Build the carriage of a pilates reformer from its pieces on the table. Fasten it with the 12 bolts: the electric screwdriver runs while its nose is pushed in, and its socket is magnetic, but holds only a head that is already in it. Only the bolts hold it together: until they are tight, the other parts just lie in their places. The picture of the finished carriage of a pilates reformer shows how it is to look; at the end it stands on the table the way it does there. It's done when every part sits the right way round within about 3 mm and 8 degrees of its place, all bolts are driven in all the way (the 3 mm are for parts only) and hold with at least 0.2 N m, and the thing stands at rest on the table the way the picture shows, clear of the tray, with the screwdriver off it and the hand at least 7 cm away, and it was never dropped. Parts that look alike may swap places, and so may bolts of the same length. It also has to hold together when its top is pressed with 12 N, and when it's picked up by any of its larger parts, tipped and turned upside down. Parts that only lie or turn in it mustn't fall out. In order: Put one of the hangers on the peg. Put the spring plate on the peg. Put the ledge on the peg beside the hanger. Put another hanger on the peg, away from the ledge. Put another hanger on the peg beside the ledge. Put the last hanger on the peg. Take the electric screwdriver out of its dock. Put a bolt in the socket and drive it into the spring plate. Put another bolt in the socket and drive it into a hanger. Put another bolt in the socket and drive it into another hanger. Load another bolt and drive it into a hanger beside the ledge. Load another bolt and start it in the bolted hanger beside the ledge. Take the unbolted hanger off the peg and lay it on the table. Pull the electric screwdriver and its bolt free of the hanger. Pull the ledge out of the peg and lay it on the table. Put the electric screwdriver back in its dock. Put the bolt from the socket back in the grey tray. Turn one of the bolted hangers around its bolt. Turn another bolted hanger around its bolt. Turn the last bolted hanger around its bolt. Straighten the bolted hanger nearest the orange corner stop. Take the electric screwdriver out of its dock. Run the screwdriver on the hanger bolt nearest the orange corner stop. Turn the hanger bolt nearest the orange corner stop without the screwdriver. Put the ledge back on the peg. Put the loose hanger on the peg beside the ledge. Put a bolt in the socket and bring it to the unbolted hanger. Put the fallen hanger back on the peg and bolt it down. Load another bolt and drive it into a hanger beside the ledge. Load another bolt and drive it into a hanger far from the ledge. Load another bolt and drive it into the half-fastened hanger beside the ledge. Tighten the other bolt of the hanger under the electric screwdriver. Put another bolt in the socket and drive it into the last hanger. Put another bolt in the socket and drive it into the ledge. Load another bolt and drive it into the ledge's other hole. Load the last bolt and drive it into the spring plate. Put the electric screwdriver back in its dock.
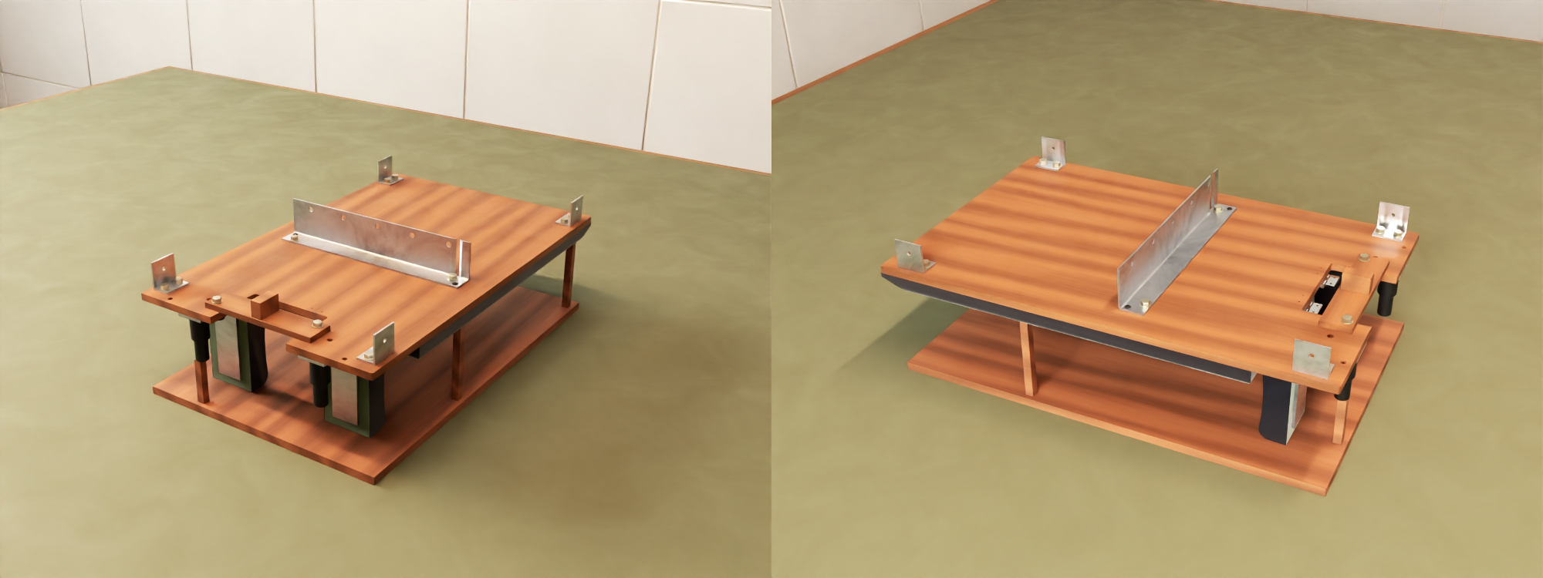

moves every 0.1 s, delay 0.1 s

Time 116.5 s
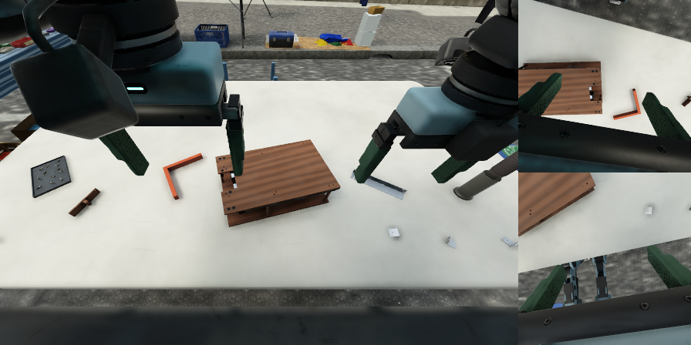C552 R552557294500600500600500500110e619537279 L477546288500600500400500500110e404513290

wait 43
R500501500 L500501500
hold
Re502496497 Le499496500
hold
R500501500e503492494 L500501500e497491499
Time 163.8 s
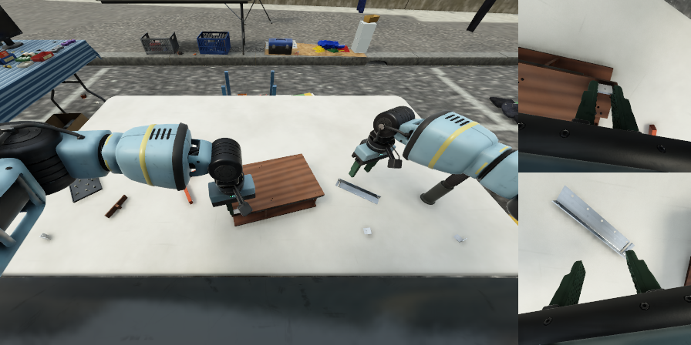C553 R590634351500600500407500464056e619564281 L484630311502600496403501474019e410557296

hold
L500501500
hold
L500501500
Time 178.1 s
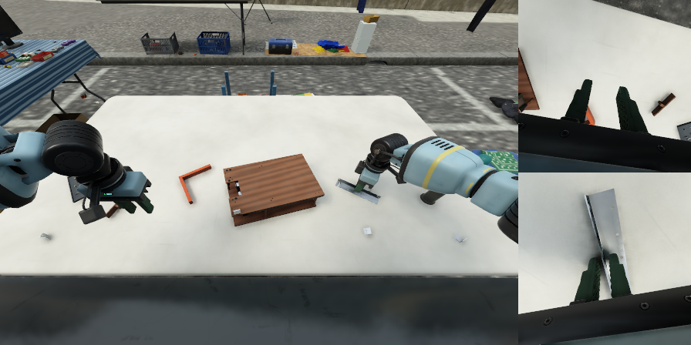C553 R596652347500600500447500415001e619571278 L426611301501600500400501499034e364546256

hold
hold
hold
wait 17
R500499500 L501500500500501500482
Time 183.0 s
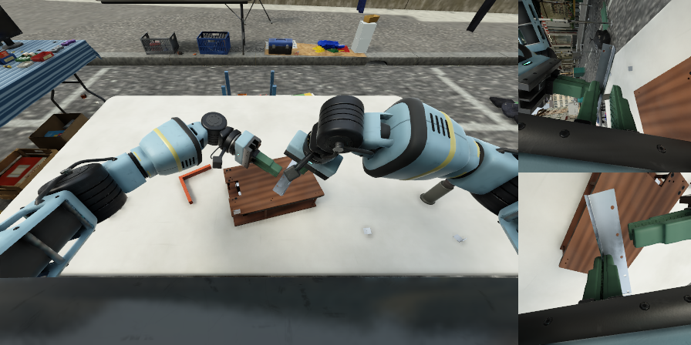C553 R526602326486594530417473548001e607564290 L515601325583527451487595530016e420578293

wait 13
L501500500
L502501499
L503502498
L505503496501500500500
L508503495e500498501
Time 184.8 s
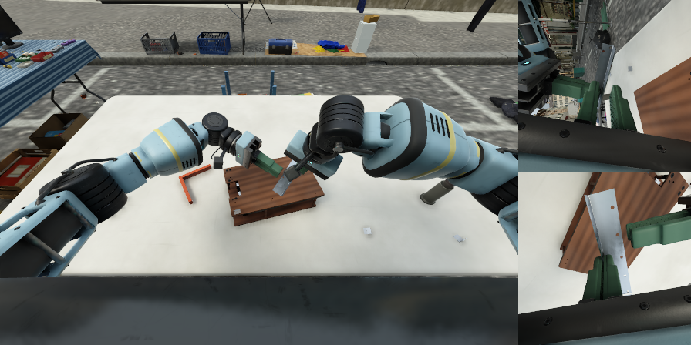C553 R526602326486594530417473548001e607564290 L516602325583527451487594530016e420579293

L509503495
L507502495
L505502497
L503502498
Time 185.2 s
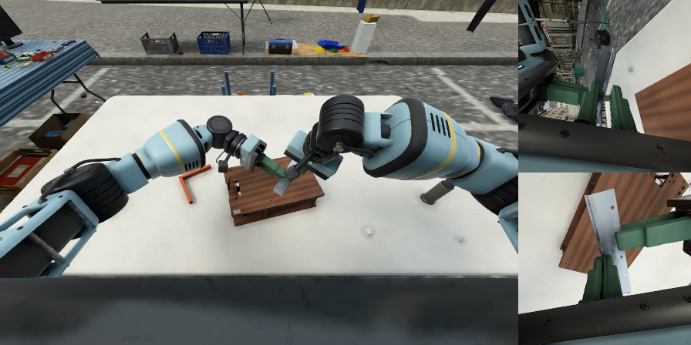C553 R526602326486594530417473548001e607564290 L519602322583528451487594531016e421578293

hold
hold
L500500500500499501484
hold
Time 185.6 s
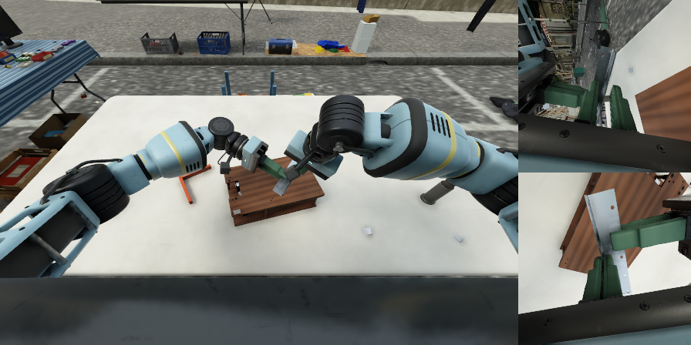C553 R526602326486594530417473548001e607564290 L520603322583528452486594530014e421579293

L500500500500500500500
hold
L500500500
hold
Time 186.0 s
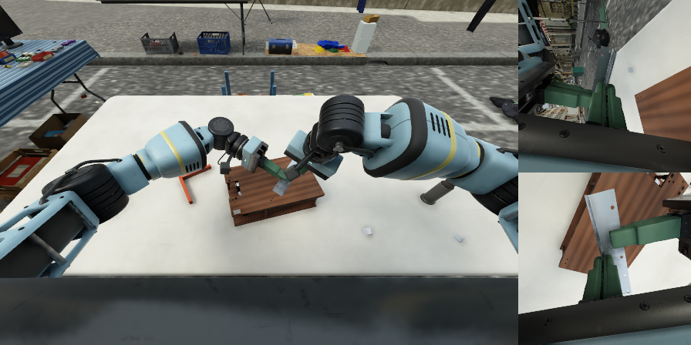C553 R526602326486594530417473548001e607564290 L520603322583528452486594530000e421579293

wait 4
R500500500500500500514
R500500500500500500513
hold
hold
hold
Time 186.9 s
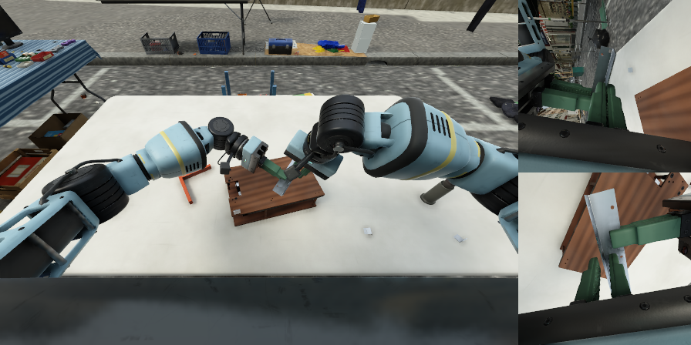C553 R526602326486594530417473548014e607564290 L520603322583528452486594530000e421579293

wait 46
R500499500 L499499501
R500495499 L495498503
R501489496 L492498506503501500500
R504480493 L490500510509503500500
R511476489499502500500 L490504513517505501500
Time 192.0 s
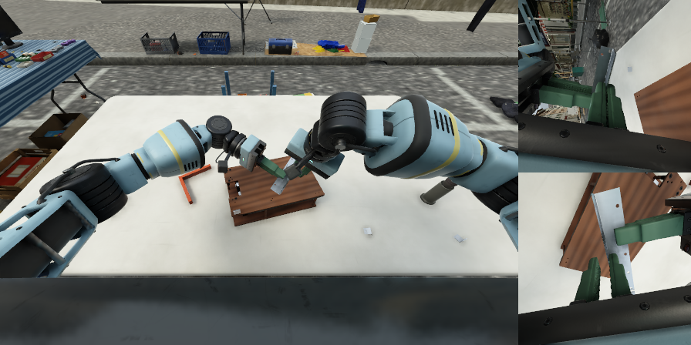C553 R527597324486594530417472548014e608562290 L517602324582531452487592536000e420577293

R524481483496509501500 L490506514526508501500
R534492480493516502500e525493483 L494507512532512501500
R539505481491520502500 L496508512534515502500
R539514484490523502500 L497509512533517503500e507482507
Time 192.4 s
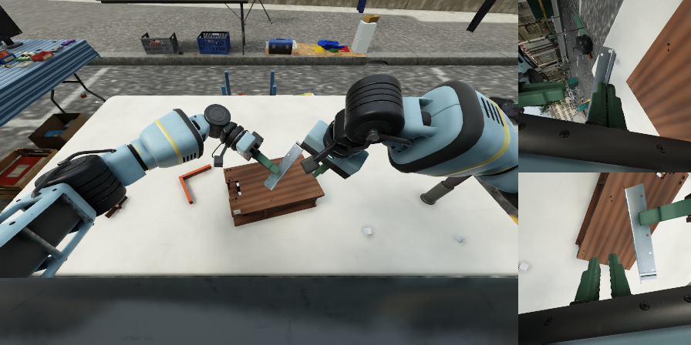C553 R540593317490596525429475566014e618559283 L514605330574553457494568573000e422572296

R538519485489526502500 L496509511532520503500
R537519485489527501500 L496507511531521504500
R538519485490526500500 L496508511530523505500
R538518485491526499500 L496507511529525506500e511483506
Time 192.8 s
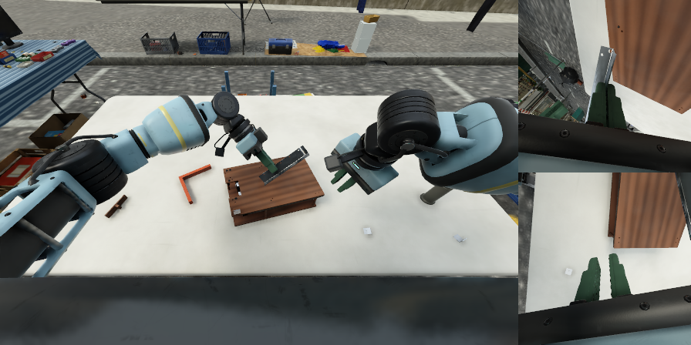C553 R554600311494599514456485589014e628561272 L512609334560572465514533593000e425566298

R537517485491525499500 L496507510527526507500
R535517485492522498500 L496507510525527507500
R531515487494517498500 L496507510523528508500
R524512490496512498500 L496507511521529510500e517485504
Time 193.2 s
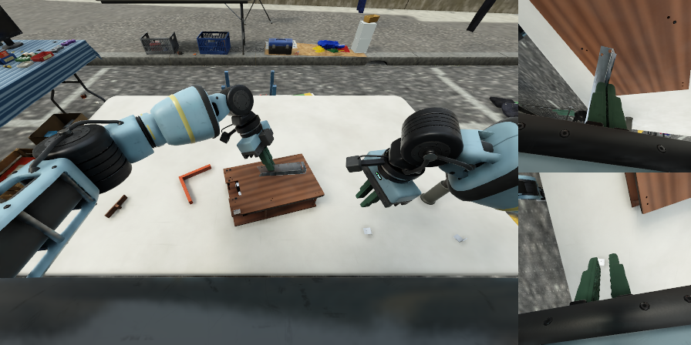C553 R570608305499600503489497599014e636561261 L510612338540589477550500587000e431560300

R516507494498507499500 L496508511519530511500
R509504496499503499500 L495508512517530512500
R504502498 L495509512516531513500
R502502499 L496510511513529513500
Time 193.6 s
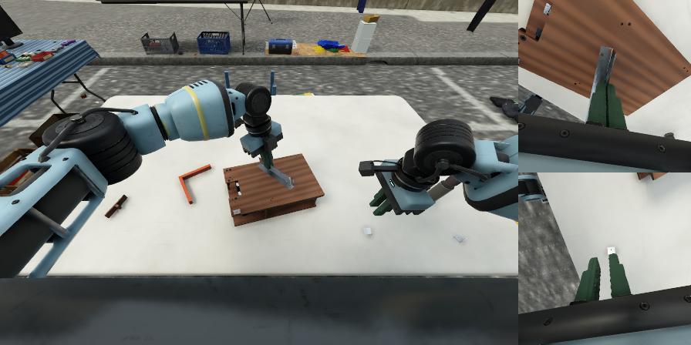C553 R576610303501600500498500600014e638561257 L508615343516598491583491555000e439555301

R501501500 L497512509509523511500
L498512507506515508500e514498499
L498511504503507504500
L499508502501502501500
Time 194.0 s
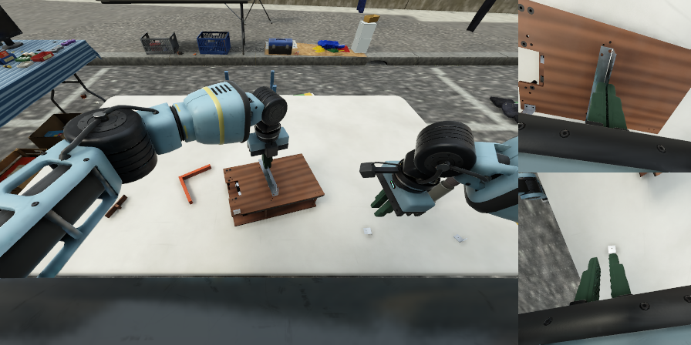C553 R576611303501600500498500600014e638560257 L507620347500600501596500526000e445554301

L500506499
L501503499
L500501500
hold
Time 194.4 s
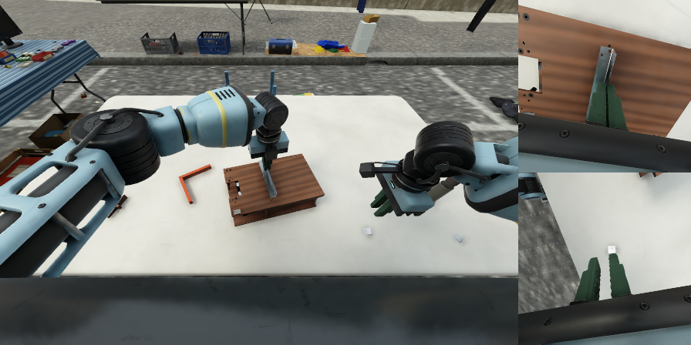C553 R576611303501600500498500600014e638561257 L507623347500600501597500526000e446555301

hold
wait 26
L500501500
L500502500
L500505501
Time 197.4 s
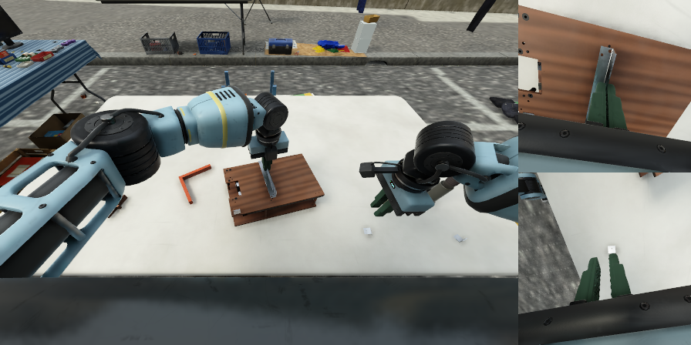C553 R576611303501600500498500600014e638561257 L507623347500600501597500526000e446555301

L500508501
L500510501499500500500
L500510501
L500509501
